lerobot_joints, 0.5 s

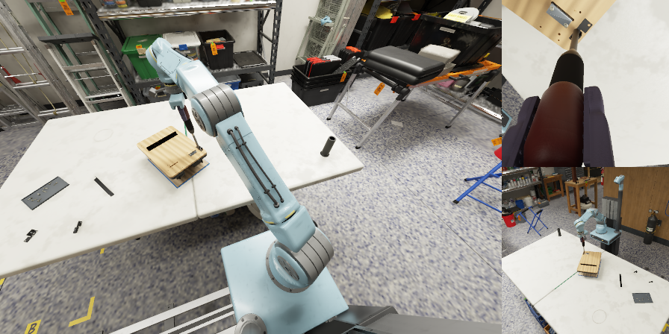R joints -22 48 -6 45 -32 113 78, 660 209 280, -8 -2 -100, 99 -15 -7, 34. Torso joints 451. Base. Camera 11 159 672, 59 -21 -78, -34 -94 0
{"j1.pos": -21.5, "j2.pos": 48.0, "j3.pos": -6.5, "j4.pos": 44.5, "j5.pos": -32.3, "j6.pos": 113.0, "j7.pos": 78.4, "grip.pos": 47, "t1.pos": 451.3, "forward.pos": 0.0, "left.pos": 0.0, "turn_left.pos": 0.0}

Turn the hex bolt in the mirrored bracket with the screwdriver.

{"j1.pos": -21.5, "j2.pos": 49.0, "j3.pos": -1.7, "j4.pos": 42.4, "j5.pos": -38.0, "j6.pos": 115.4, "j7.pos": 51.6, "grip.pos": 35, "t1.pos": 451.3, "forward.pos": 0.0, "left.pos": 0.0, "turn_left.pos": 0.0}
